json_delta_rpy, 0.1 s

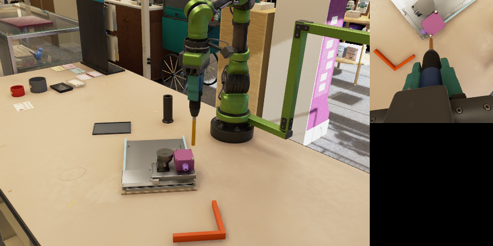R 339 139 293, 0 -1 -100, -87 -50 0, 32. Camera 991 820 658, -60 -67 -44, -75 66 2

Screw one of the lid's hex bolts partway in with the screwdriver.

{"arm": {"grip": 0.23}}
